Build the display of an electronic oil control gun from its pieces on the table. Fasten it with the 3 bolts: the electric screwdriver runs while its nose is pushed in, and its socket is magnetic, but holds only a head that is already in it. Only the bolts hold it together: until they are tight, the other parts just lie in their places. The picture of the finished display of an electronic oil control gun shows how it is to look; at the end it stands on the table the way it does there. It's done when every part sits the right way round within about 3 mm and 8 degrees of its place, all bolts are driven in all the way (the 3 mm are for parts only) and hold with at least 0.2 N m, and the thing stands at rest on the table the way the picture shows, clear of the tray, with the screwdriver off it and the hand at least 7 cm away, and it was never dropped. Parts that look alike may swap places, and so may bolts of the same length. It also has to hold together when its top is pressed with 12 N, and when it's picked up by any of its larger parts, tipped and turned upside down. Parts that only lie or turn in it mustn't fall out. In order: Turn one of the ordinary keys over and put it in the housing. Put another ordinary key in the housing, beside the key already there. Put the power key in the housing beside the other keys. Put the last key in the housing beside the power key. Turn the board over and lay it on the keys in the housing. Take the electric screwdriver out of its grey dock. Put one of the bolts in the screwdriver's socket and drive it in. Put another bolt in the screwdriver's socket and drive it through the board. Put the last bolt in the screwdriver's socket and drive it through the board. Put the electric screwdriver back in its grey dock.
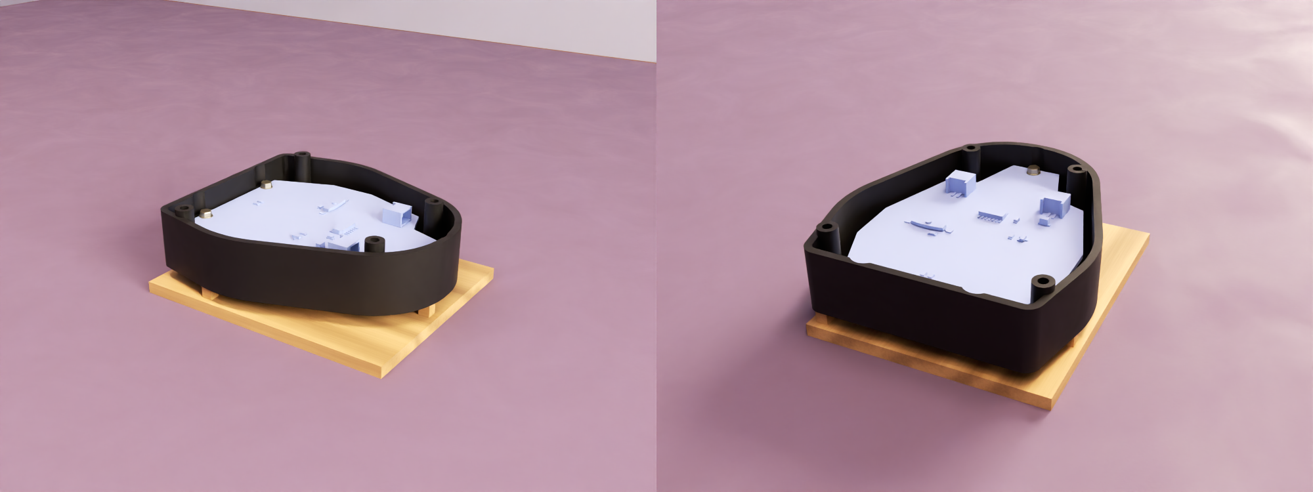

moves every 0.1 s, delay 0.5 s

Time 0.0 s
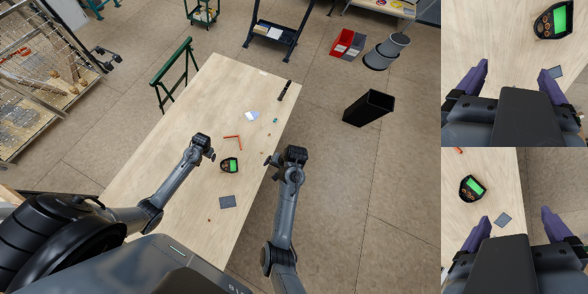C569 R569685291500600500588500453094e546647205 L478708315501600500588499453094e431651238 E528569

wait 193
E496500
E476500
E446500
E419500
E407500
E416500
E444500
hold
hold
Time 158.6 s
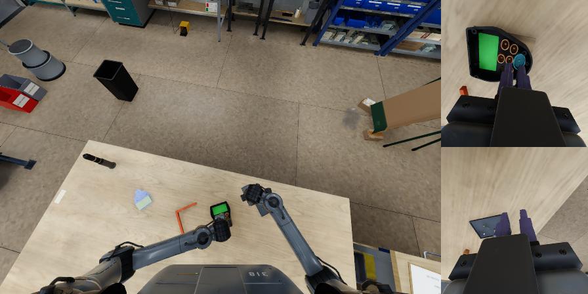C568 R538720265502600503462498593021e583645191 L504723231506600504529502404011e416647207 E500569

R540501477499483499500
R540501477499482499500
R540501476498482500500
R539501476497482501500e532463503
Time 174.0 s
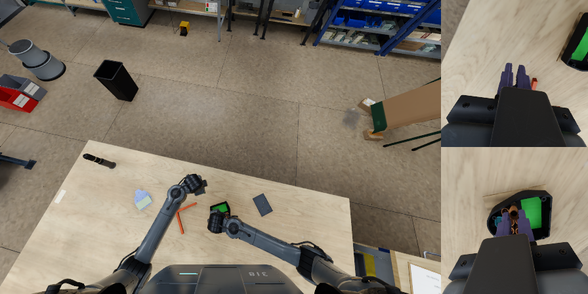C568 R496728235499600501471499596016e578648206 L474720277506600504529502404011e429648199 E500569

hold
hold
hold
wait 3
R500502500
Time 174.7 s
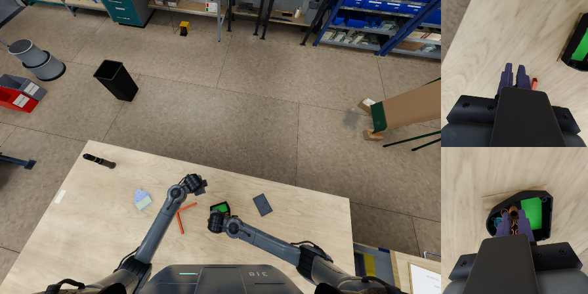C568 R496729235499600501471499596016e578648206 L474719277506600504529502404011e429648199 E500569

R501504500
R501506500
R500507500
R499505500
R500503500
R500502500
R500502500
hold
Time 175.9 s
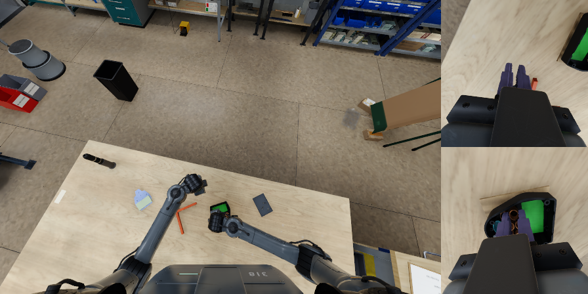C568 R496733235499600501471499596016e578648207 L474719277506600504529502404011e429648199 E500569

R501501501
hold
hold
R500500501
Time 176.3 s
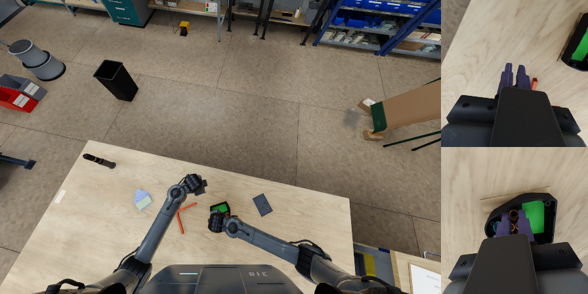C568 R496733235499600501471499596016e578648207 L474719277506600504529502404011e429648199 E500569

hold
R500501500
hold
hold
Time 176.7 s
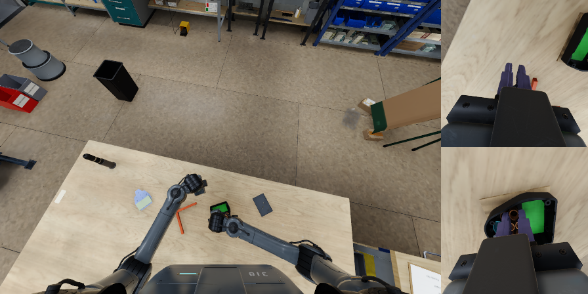C568 R497733235499600501471499596016e578648207 L474720277506600504529502404011e429648199 E500569

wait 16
R500501500
hold
R500501500
R500501500
hold
R500500500500500500515
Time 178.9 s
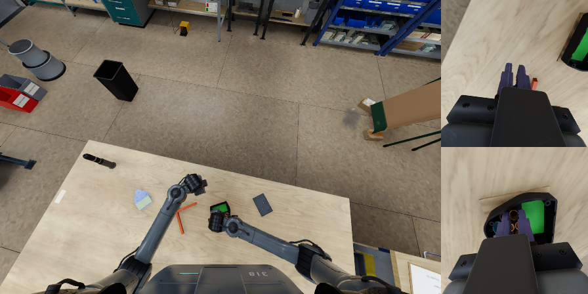C568 R497733235499600501471499596016e578648207 L473719277506600504529502404011e429648199 E500569

R500500500500500500505
hold
hold
hold
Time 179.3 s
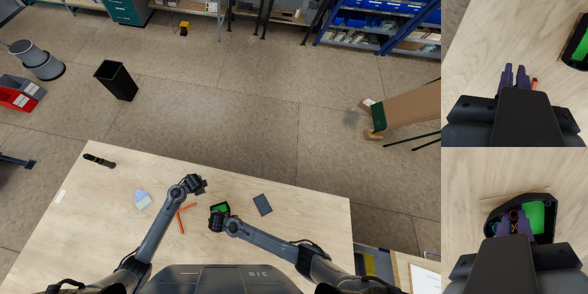C568 R496734235499600501471499596016e577648207 L474719277506600504529502404011e429648199 E500569

hold
R500499500
R500497500
R501493500
R501488500
R500484500
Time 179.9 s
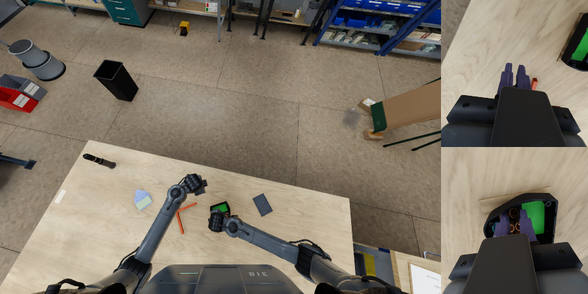C568 R496734235499600501471499596021e577648207 L474719277506600504529502404011e429648199 E500569

R499483500
R500485500
R500490500
R500494500
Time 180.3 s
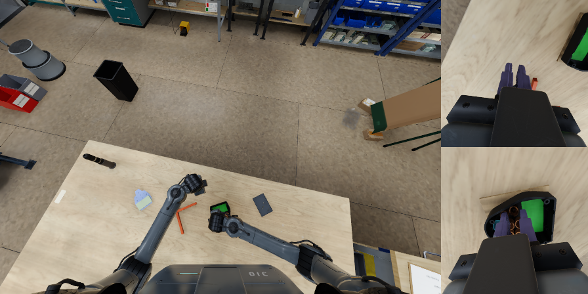C568 R497731235499600501471499596021e578648207 L473719277506600504529502404011e429648199 E500569

hold
hold
hold
hold
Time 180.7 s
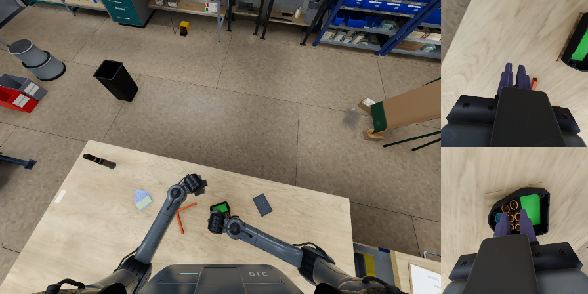C568 R497724235499600501471499596021e579648205 L474719277506600504529502404011e429648199 E500569

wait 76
L496500500500502500500
L489498499500505501540
L478497498501511502540
L468496497502516502540
L459495496503520503540
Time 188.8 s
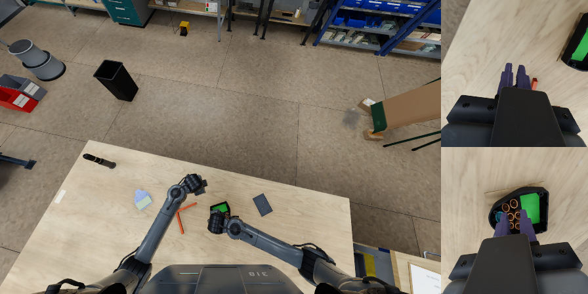C568 R497724235499600501471499596021e580648205 L474719277506600504529502404011e429648199 E500569

L454495494504523504540
L451495493505523505540e463489486
L451496492506522506540
L451499491507522507500e436473493
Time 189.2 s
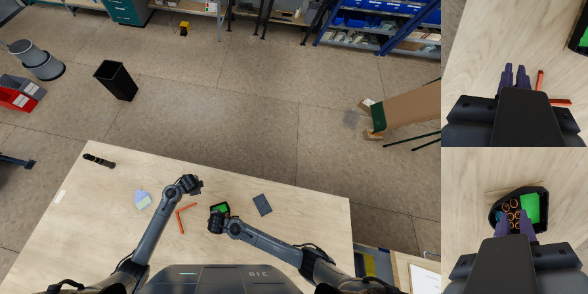C568 R497724235499600501471499596021e579648204 L466719277504600505517504402017e427648197 E500569

L451501490507521508500
L452502489507519510500
L453502488508517511500
L453504487509516512500e449451507
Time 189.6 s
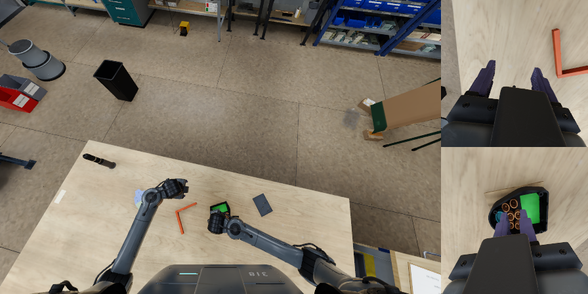C568 R497724235499600501471499596021e580648204 L446716274500599511483511402075e416645191 E500569

L452506485510515514500
L453508483510513516500
L454509482509512518500
L456510482509509519500
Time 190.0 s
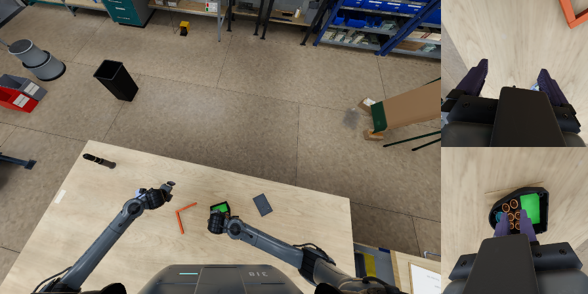C568 R497723235499600501471499596021e580648204 L427716271493598521455516412093e387629190 E500569

L458512482509507519500
L467515484507505517500
L477517488505503513500
L489518494503501508500
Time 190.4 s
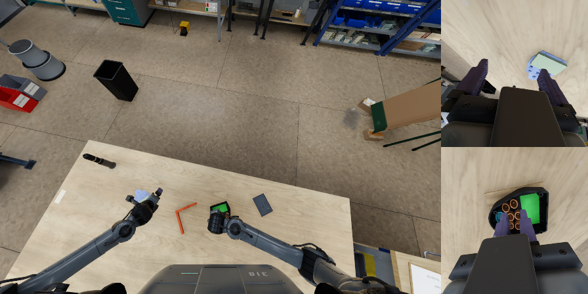C568 R497723235499600501471499596021e580648204 L404719263478589539431514429093e369611194 E500569

L496517497
L500512499501499501500
L500508500
hold
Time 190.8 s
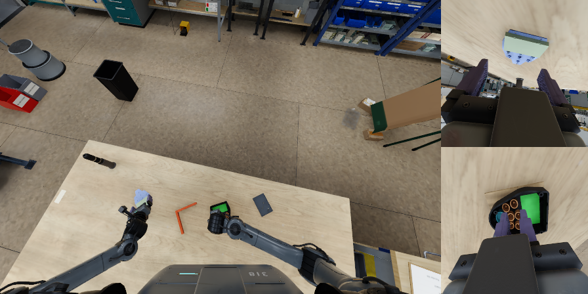C568 R497723235499600501471499596021e580648204 L387725256461576552421502438093e371613192 E500569

hold
hold
hold
hold
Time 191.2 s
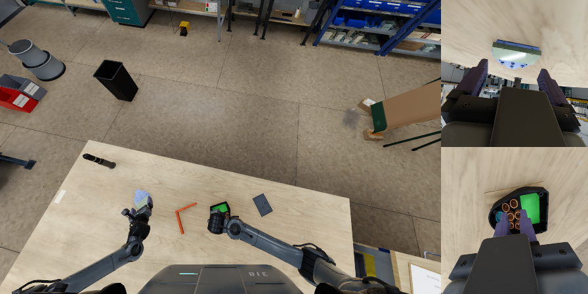C568 R497723235499600501471499596021e580648204 L385731255457573554421499439093e377619190 E500569

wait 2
L500501500
L499502501
L498504502
L497506504
L497508506
L496508507
L496507506
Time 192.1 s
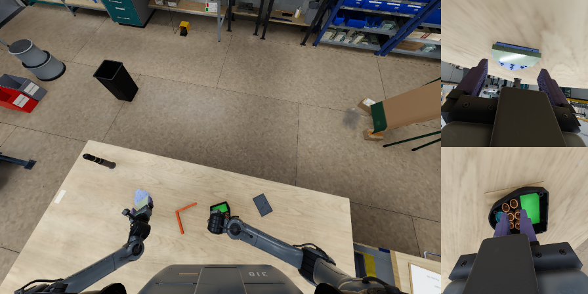C568 R497723235499600501471499596021e580648204 L385732255457573554421499438093e377620190 E500569

L497505504
L498503502
hold
hold
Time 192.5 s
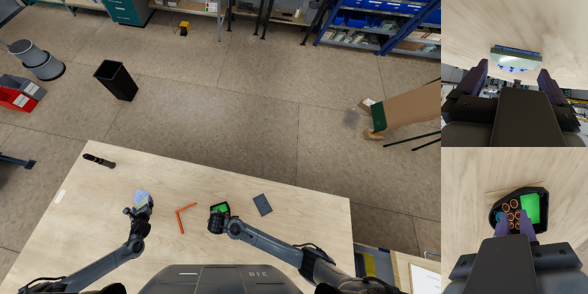C568 R497723235499600501471499596021e580648204 L384734257457573554421499438093e379622191 E500569

L500500500500500500477
hold
hold
hold
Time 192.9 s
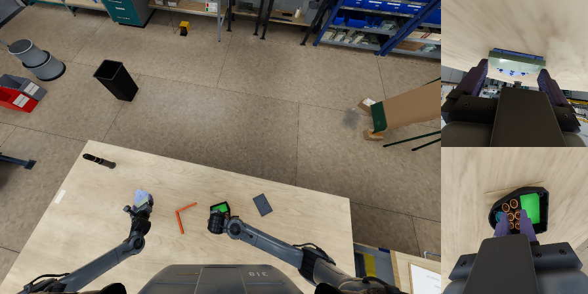C568 R497723235499600501471499596021e580648204 L382737259457573554421499438093e380623192 E500569

hold
hold
hold
L501497500
L501492500
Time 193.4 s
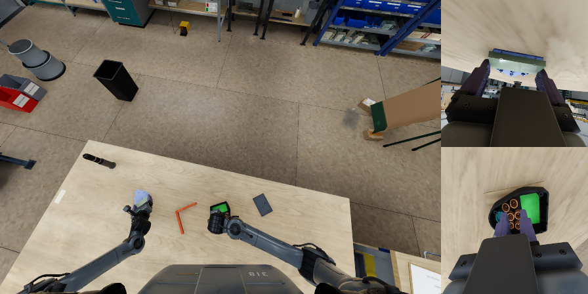C568 R497723235499600501471499596021e580648204 L382737259457573554421499438085e380623192 E500569

L499486500
L499481500
L499477500
L500476500
L500477500
L499480499
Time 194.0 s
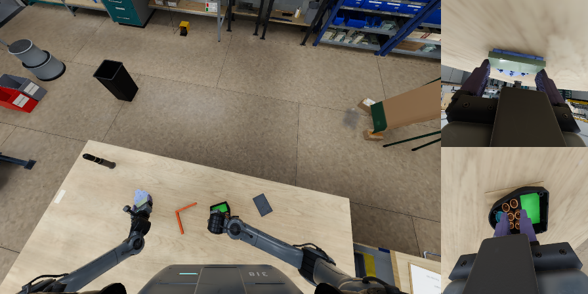C568 R497723235499600501471499596021e580648204 L383735259457573554421499438084e379622192 E500569

L499486500
L500492500
L501496500
hold
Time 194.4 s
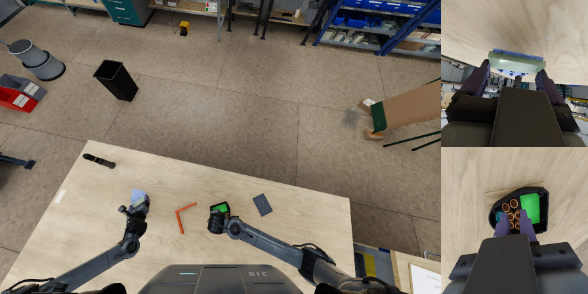C568 R497723235499600501471499596021e580648204 L382726259457573554421499438084e373616192 E500569

hold
hold
L500500501
hold
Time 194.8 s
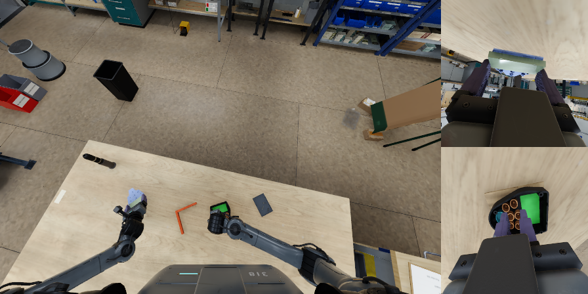C568 R497723235499600501471499596021e580648204 L382719258457573554421499438084e370611192 E500569

hold
hold
hold
hold
hold
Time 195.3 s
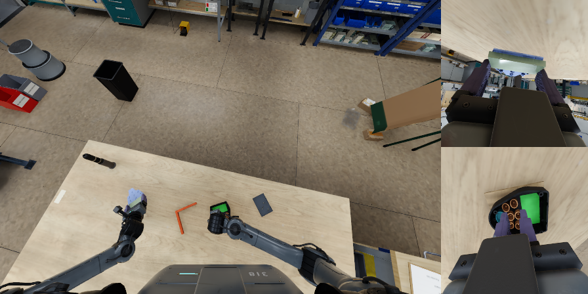C568 R497723235499600501471499596021e580648204 L382719258457573554421499438084e370611192 E500569

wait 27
R500500500501500500500 L501500500500500499500
R499499502502500502500 L506499501499501497500
R499498505502501506540 L514497502498501494500
R498497508504502511540 L526495503498501488500
R498496511506503515540 L537495504497501483500
R498494514507503518540e528491496 L545493506495502479500
R497492516508503521540 L551491507494502476500
R496491516508503522533 L553490505493502475500
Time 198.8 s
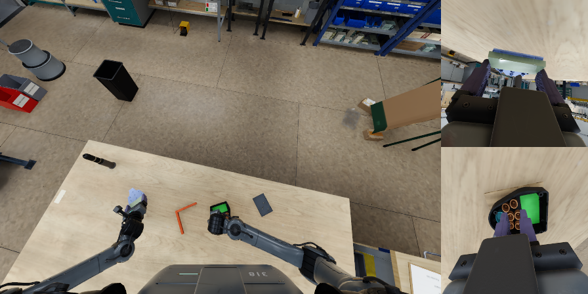C568 R496723236498600503471497596021e581648205 L383719259459574554421501439084e369610192 E500569

R497491516508503522500 L554490504492502476500
R497490516508504523500 L553490504491502476500
R497490516507503523500 L552489504490502476500
R498490516507503523500 L552488504489501476500
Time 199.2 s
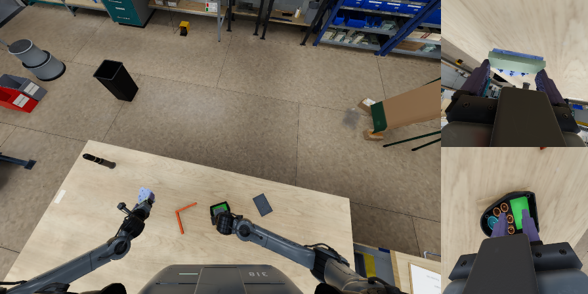C568 R496721240477597511477484596035e590645204 L398716261479584550422516440084e365604195 E500569

R498489516507503523500 L552488505489501477500
R499489515507502523500 L552488504488502477500
R499489514507502523500 L552487504487502477500
R499489515506502523500 L552486505487502478500
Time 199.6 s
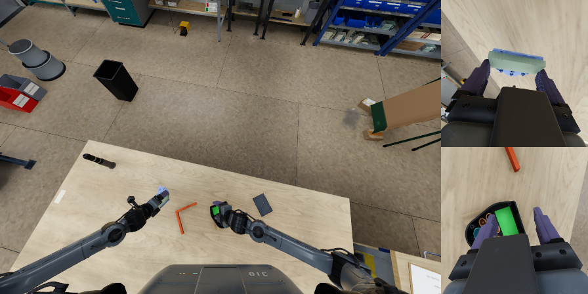C568 R494717247448582524491466594068e601640202 L422712262512591540430536439084e362600200 E500569

R499488514506501522500 L552486504486503479500
R500488514506501522500 L551486504486503479500
R501488514505501522500 L548486504486503480500
R498489513505500519500 L541488503488503484500
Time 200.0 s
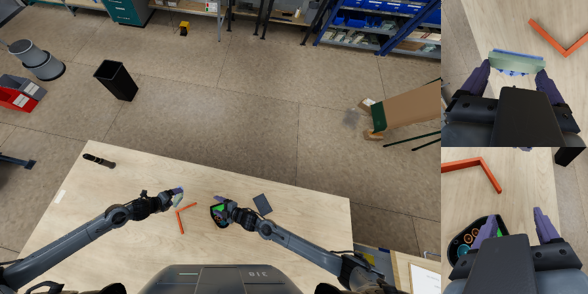C568 R493712254425556534508456590068e606637201 L444707264544587524444547433084e365606205 E500569

R496492512504500515500 L532490503490502488500
R493495509502500509500 L520493501494502492500
R493498505501500505500 L509496500497501495500
R494500502 L503499500
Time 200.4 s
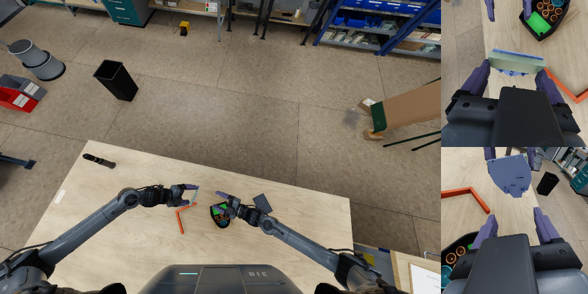C568 R493707261412525540525454585068e603639202 L467701266570571505457549424084e373619212 E500569

R496500501 L501500500
hold
hold
hold
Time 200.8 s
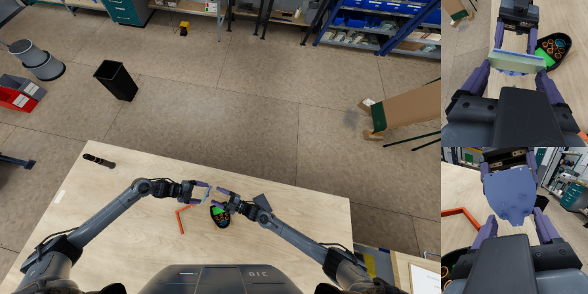C568 R491704266409502541536456582068e597642205 L481697266582556493463544419084e381627218 E500569

hold
hold
hold
hold
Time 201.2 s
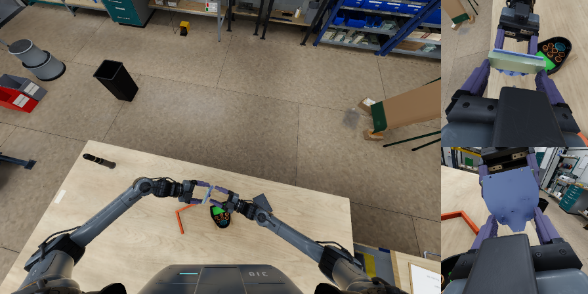C568 R490704267409500541537456582068e596643206 L482697266583555492464544418084e382627218 E500569

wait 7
R499500501
R498500501
R496499502501500499500
R495499502
R494500502
R495500502
R496500502
hold
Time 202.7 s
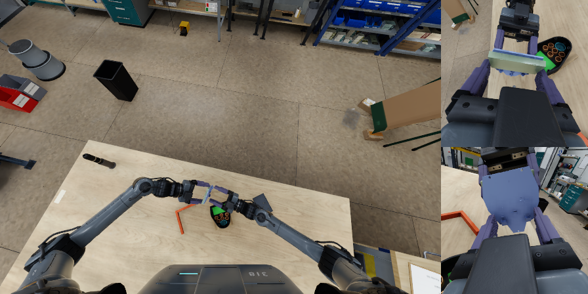C568 R489704267409500541537456582068e595643206 L482697266583555492464544418084e382627218 E500569

hold
R500500500500500500480
hold
hold
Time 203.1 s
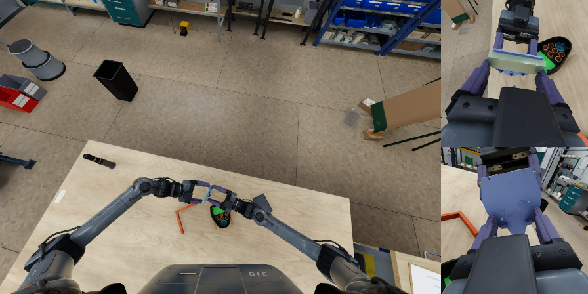C568 R487703268409501541536455582068e594643207 L482697266583555492463544418084e382627218 E500569

hold
hold
hold
hold
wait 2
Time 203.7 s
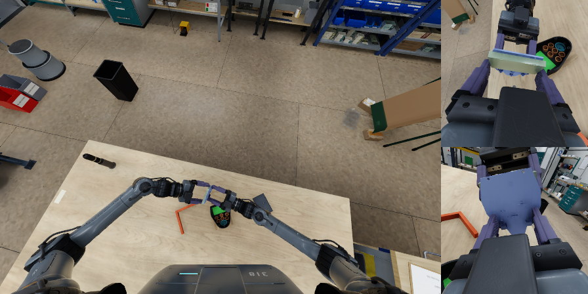C568 R486703268409501541536455582059e594644207 L482697266583555492464544418084e382627218 E500569

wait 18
L500500500500500500514
hold
hold
hold
hold
R501500499 L499500500
R503500499 L497499501
R505500498498500499500 L495498501501500501500
R506501496496501498500 L494498502502499503500
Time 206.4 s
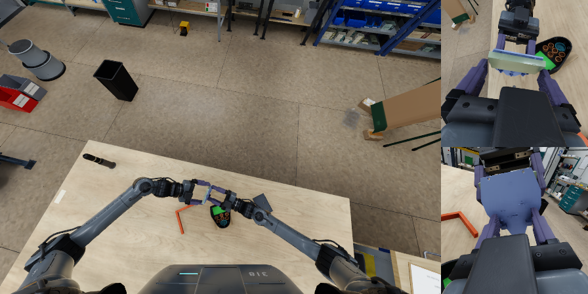C568 R487704268409501541536455582059e594644207 L482697266583555493464544418094e382627218 E500569

R507502494492502496500 L494500504504498505500
R507504492487503493500 L495502505506496507500
R506505491483505490500 L497505507508495509500
R504506490480506489500 L497507508510493511500
R504506490479506489500 L498508508510492511500
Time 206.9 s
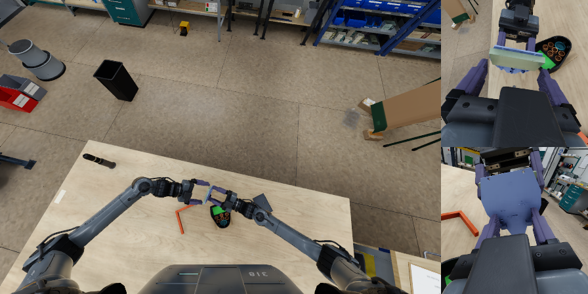C568 R488704268409502541536456582059e595643207 L481696267583555493463544418094e381627218 E500569

R504507490479506489500 L498508508509491510500
R504507490479508489500 L498508509507489509500e506505482
R504506489479508489500 L497508509506488509500
R505506487480508489500 L497508509506487508500
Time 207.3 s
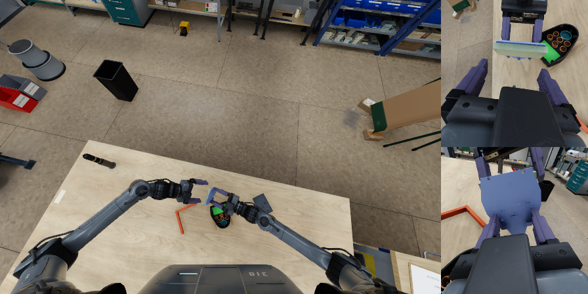C568 R491706264412519543536468588059e600640201 L479697269577564502463548420094e379625215 E500569

R506506488480509488500 L497508510505486507500
R505506487480510488500 L497508508503485506500
R505506486481511488500 L498508508501484505500
R506506485481511488500 L497509508499482504500
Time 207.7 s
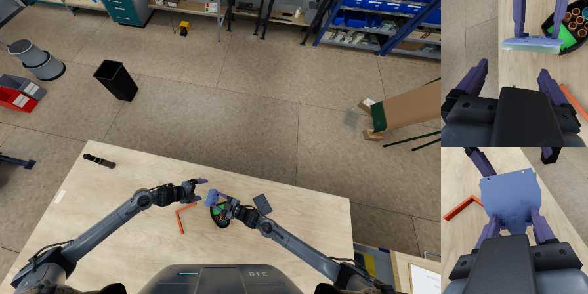C568 R492709260422548541542491590059e602638195 L478701273564573521466553422094e380626209 E500569

R506505485482511488500 L497510509497481503500
R506505485483512488500 L497510508495480503500
R506505485484513487500 L496510508493479503500
R506505484486512487500 L496510507490479502500
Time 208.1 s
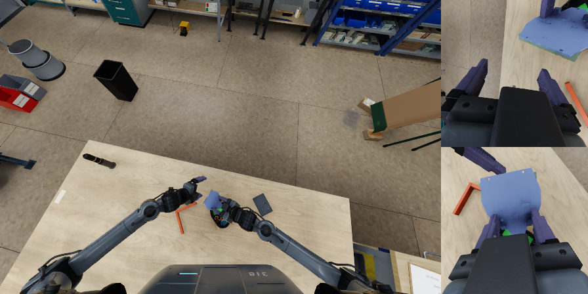C568 R495712254438572532555510583059e600639191 L477705277550578538477555420094e385630202 E500569

R506504484488511487500 L497510507488479502500
R506504485490511488500 L498510506486480502500
R506503487493511489500 L498509505485481502500
R506503488495510490500 L497509504483482503500
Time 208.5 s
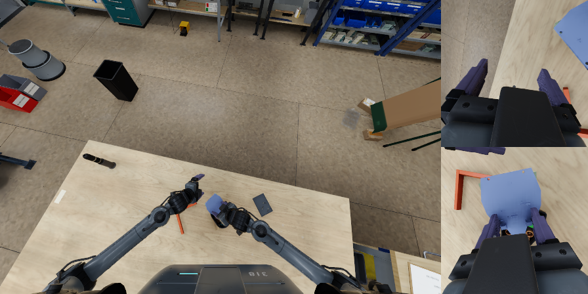C568 R497714247458589519571520567059e593641188 L475709281533582547498550413094e393635197 E500569

R506503489496509490500 L498508503482482503500
R505504490497508491500 L499507502482484503500
R504505491499507493500 L498507501483486503500
R502507493499506495500 L499506501486489503500
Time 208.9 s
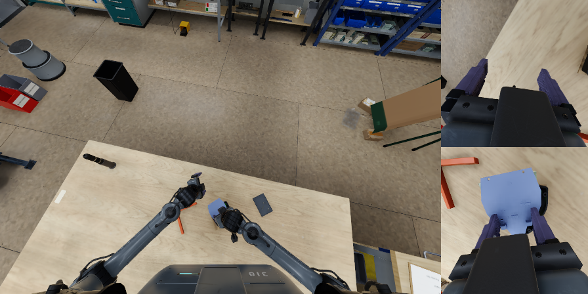C568 R500716240478597507586516549059e586643187 L474713283517591539525534409094e406642197 E500569

R502511495499504496500 L500504500490493502500
R500513496500502498500 L499501500494496502500
R500515499 L499501500497498501500
R500512500500500500500
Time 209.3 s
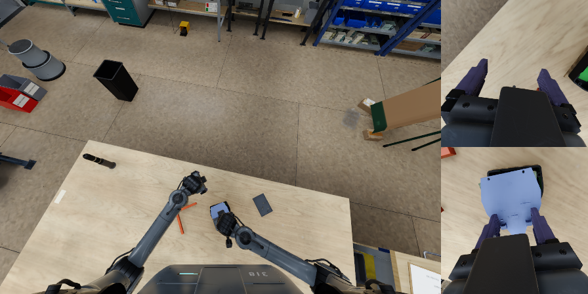C568 R503718235494600502593505535059e586645195 L473717285505599516548512413094e425648199 E500569

R500508500 L500500500
R499504500
hold
hold
